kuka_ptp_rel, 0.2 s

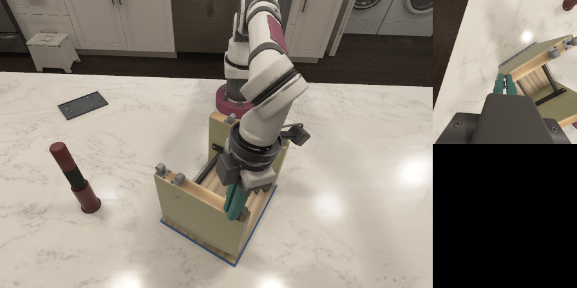R joints 3 59 32 -39 104 32, 563 -58 206, 4 -11 -99, -93 -37 0, 6. Camera 796 -96 610, -69 2 -72, -1 100 4

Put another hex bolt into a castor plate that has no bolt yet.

PTP_REL {A1 0.05, A2 -0.28, A3 0.81, A4 0.34, A5 -0.73, A6 0.35}
GRIP(0.0)
